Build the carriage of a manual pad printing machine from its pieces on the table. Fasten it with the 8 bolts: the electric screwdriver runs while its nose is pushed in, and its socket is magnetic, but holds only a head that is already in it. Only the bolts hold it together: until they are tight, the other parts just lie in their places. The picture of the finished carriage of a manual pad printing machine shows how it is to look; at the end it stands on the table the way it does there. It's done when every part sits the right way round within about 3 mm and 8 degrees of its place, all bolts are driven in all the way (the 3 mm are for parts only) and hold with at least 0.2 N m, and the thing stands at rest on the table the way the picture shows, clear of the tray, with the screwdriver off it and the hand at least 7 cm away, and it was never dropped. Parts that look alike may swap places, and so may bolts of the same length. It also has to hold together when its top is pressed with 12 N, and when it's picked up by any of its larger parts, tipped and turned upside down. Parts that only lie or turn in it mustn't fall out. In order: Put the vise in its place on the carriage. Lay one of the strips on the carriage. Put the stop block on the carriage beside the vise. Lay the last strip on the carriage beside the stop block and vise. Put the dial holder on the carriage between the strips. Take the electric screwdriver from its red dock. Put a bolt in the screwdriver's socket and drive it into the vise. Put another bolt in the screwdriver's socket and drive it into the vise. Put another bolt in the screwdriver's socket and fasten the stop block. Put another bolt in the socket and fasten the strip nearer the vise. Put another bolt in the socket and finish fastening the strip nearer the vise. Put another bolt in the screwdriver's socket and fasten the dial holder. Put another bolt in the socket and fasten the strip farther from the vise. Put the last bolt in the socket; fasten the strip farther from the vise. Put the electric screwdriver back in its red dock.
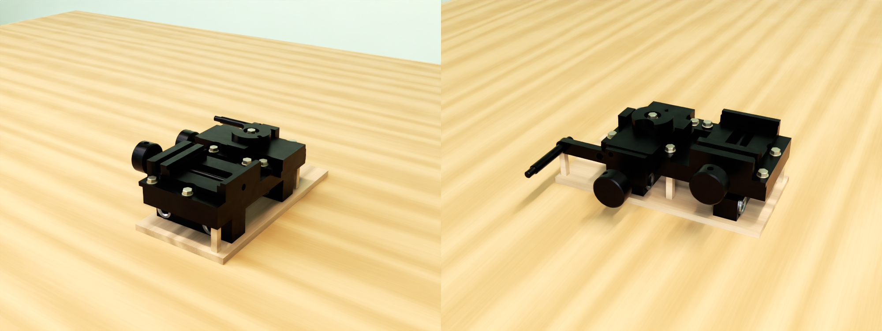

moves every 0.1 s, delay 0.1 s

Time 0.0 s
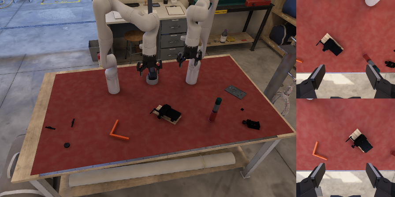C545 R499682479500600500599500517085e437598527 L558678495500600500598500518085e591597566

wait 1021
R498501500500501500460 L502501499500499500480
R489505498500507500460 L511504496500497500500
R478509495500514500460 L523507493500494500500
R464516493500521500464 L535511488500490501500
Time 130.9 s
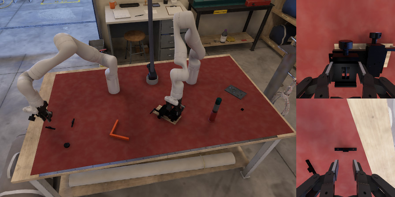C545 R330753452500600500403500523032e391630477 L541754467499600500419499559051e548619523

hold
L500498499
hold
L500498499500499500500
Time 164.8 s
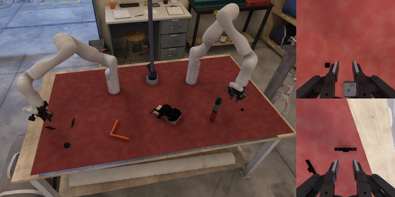C545 R330753452500600500403500523032e391630477 L656751492499600501433499574031e613614520

L544507493
L533505495500502500500
L518502497
hold
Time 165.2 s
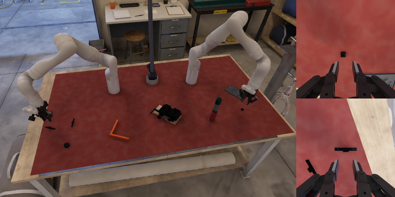C545 R330753452500600500403500523032e391630477 L673754490500600501436499577031e623619516

L500501500
hold
hold
hold
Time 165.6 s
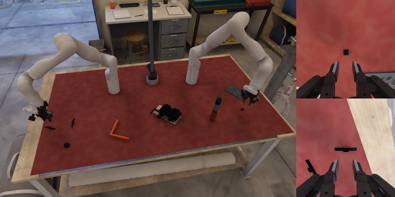C545 R330753452500600500403500523032e391630477 L673754490500600501436499577031e623619516

hold
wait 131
R500506500
R499517500499501499500
R499528500498501498500
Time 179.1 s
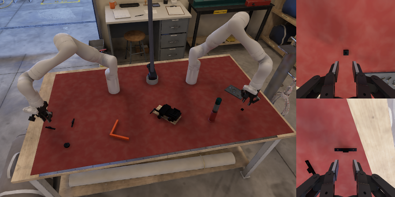C545 R330756451501600499403501523032e389631476 L673754490500600501436499577031e623619516

R497532500497501498500
R499527499497501498500
R500518501
R501508500
